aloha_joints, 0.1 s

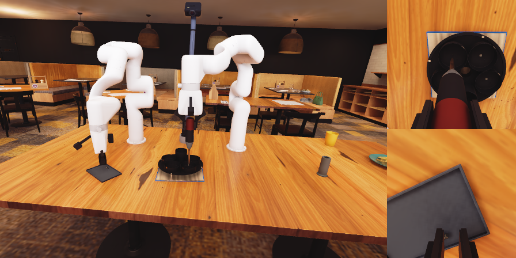R joints 30 4 -33 147 4 31 -128, 442 -353 53, -1 0 -100, -85 -52 0, 15. L joints 76 -1 -40 113 1 70 43, 431 56 250, -4 1 -100, 11 -99 -2, 37. Camera 1243 126 488, -95 -6 -30, -8 100 4
[1.332, -0.010, -0.699, 1.975, 0.009, 1.216, 0.744, 0.41, 0.517, 0.065, -0.570, 2.559, 0.070, 0.534, -2.236, 0.17]

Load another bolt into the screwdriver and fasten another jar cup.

[1.332, -0.010, -0.699, 1.972, 0.008, 1.220, 0.744, 0.00, 0.511, 0.104, -0.556, 2.568, 0.120, 0.488, -2.275, 0.17]
